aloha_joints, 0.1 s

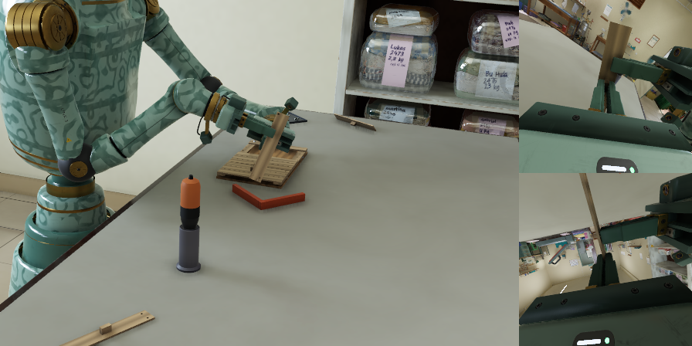R joints 15 -7 -29 120 -4 -70 35, 545 -42 192, 93 17 -32, -18 98 1, 2. L joints 43 21 -46 80 137 -49 125, 541 -27 151, 19 -98 -2, -93 -19 32, 7. Torso joints 290. Base. Camera 897 -1514 643, -23 91 -34, 96 26 6
[0.749, 0.375, -0.810, 1.398, 2.395, -0.856, 2.177, 0.06, 0.266, -0.115, -0.511, 2.091, -0.061, -1.221, 0.619, 0.02, 0.290, 0.000, 0.000, 0.000]

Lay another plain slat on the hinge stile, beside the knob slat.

[0.748, 0.375, -0.810, 1.400, 2.393, -0.853, 2.176, 0.00, 0.267, -0.115, -0.511, 2.089, -0.061, -1.220, 0.619, 0.20, 0.290, 0.000, 0.000, 0.000]
